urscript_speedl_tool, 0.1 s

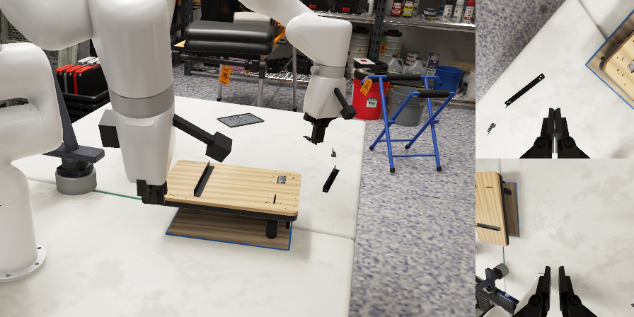R -101 323 620, 2 94 33, -6 33 -94, 11. L 232 444 1195, -5 100 -3, -86 -6 -50, 1. Camera 610, 2 40 91, 100 -5 0

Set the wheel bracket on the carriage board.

speedl(in_tool([0.078, -0.188, 0.069, 0.22, 0.03, 0.11]), a=5) # right
rq_move(223) # right
speedl(in_tool([0.096, 0.174, -0.052, -0.70, 0.12, -0.76]), a=5) # left
rq_move(255) # left
